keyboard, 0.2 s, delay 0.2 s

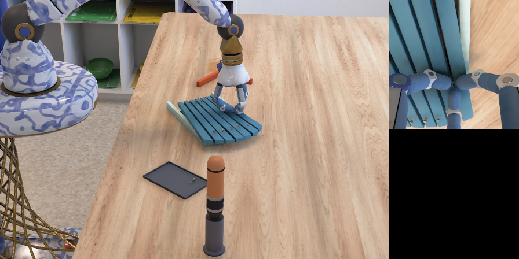R 118 867 1682, 7 99 -13, 99 -9 -14, 11, tips 0 -13 132, 12 6 132, -12 7 132. Base. Camera 903, 0 48 88, 100 0 0

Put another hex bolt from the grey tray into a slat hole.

> a1 f1 w1 i2 e14 j1
